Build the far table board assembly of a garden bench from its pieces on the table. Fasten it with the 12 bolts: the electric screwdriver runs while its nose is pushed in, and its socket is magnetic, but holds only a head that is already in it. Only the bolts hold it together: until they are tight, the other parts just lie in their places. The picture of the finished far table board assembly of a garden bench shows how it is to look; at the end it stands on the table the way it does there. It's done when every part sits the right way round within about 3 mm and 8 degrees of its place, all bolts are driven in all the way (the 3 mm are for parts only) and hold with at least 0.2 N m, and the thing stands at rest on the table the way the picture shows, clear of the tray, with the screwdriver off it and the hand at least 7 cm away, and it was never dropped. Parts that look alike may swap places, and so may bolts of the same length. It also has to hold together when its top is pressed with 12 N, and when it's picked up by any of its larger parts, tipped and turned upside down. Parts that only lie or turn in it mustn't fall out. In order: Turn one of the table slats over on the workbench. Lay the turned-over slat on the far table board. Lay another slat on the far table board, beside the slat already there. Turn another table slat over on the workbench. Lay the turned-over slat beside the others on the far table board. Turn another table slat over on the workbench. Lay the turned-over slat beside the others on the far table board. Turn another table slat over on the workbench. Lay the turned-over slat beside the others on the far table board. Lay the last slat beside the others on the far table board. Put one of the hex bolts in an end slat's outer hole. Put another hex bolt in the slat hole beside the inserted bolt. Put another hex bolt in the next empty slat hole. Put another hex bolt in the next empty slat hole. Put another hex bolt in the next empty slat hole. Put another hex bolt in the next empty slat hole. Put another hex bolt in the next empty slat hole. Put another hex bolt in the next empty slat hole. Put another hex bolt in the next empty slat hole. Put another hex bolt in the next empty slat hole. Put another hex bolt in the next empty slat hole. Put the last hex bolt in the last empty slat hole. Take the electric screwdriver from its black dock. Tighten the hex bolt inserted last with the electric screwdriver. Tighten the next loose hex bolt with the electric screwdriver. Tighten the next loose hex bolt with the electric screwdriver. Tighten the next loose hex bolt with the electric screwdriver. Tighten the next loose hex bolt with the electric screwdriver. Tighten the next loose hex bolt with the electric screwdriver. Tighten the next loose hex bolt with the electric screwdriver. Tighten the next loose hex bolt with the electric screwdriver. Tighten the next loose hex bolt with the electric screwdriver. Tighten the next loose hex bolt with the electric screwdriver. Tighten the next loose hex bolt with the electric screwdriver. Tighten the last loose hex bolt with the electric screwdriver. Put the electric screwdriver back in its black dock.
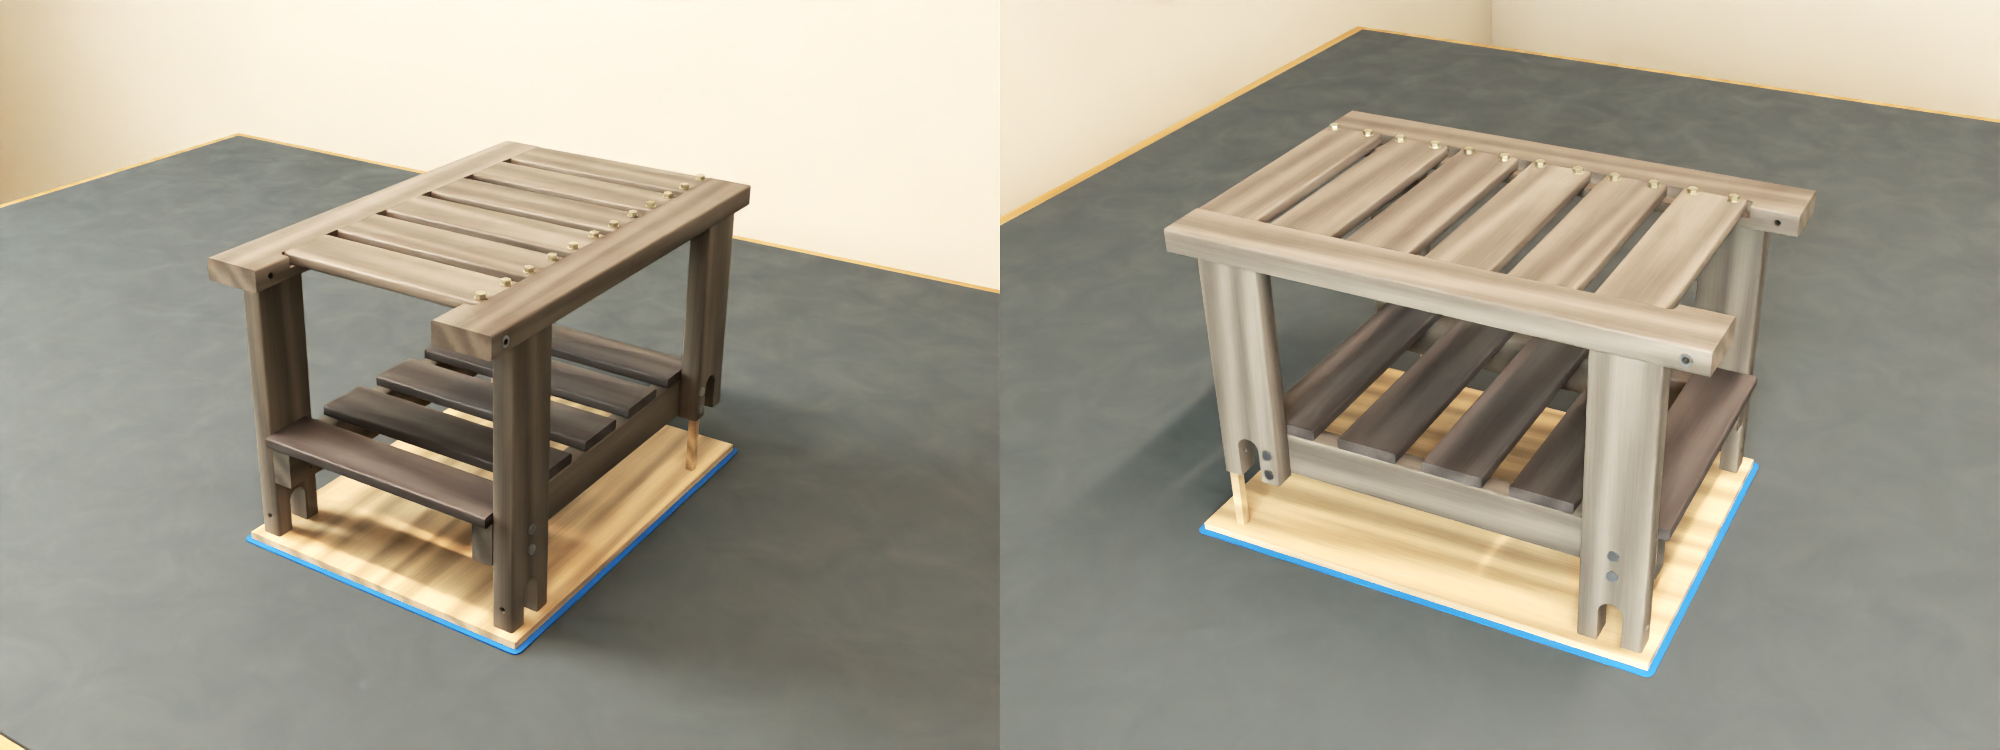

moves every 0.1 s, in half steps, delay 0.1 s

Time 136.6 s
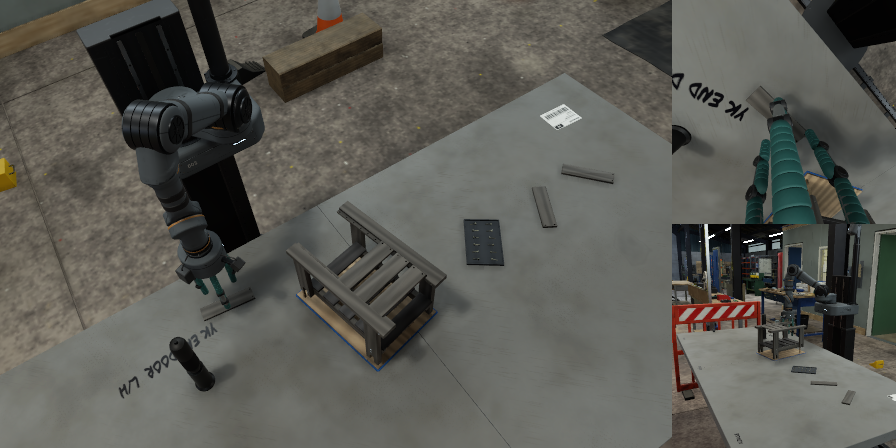C553 R404797423500600500458500591072e406665431

R499534502
R500536500
R500532500
R500524500
R500518500
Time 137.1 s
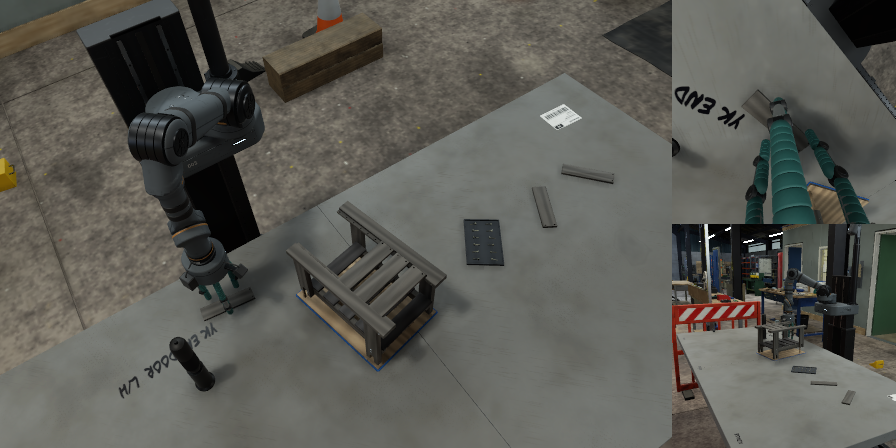C553 R404805423501600500458500591072e406674431

R500512500
hold
R500502500
hold
R500500500500500500474
